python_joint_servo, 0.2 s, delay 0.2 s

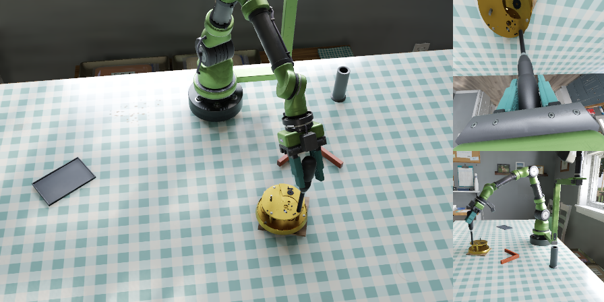R joints -24 14 -5 103 -10 32 -3, 488 172 976, 55 16 -82, -28 96 0, 39. Camera 1229 -98 1974, -64 7 -76, 11 99 0
arm.servo_j([-0.424, 0.249, -0.080, 1.793, -0.181, 0.562, -0.052])
arm.gripper.move(0.039)

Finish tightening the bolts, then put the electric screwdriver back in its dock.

arm.servo_j([-0.425, 0.241, -0.081, 1.780, -0.188, 0.586, -0.057])
arm.gripper.move(0.029)
